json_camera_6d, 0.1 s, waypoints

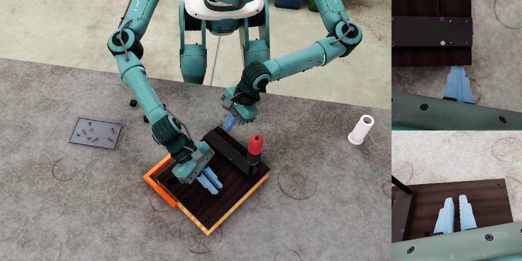R 53 153 1074, 61 73 32, -58 68 -44, 11. L 96 -9 1218, -33 68 66, -52 -71 47, 0. Base. Camera 1830, 0 -54 -84
{"right": {"position": [0.053, 0.153, 1.074], "rotation": [0.540, -0.080, -0.838, -0.582, 0.683, -0.441], "gripper": 0.011}, "left": {"position": [0.096, -0.009, 1.218], "rotation": [-0.786, 0.184, -0.590, -0.520, -0.714, 0.469], "gripper": 0.000}, "base": [0.000, 0.000, 0.000]}

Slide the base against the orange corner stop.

{"right": {"position": [0.052, 0.153, 1.075], "rotation": [0.544, -0.078, -0.835, -0.581, 0.683, -0.442], "gripper": 0.011}, "left": {"position": [0.083, -0.013, 1.219], "rotation": [-0.773, 0.188, -0.606, -0.535, -0.708, 0.462], "gripper": 0.000}, "base": [0.000, 0.000, -0.001]}
